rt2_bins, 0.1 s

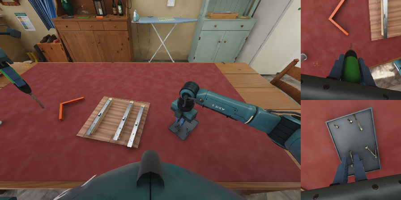R 453 -150 31, 1 0 -100, -74 -67 -1, 14. L 453 474 287, 0 0 -100, -58 -82 0, 31. Base. Head 0 45. Camera 111 0 531, 71 0 -71, 0 -100 0

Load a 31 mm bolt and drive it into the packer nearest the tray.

0 128 128 128 128 128 128 232 128 128 128 128 128 128 255 128 128 128 128 128
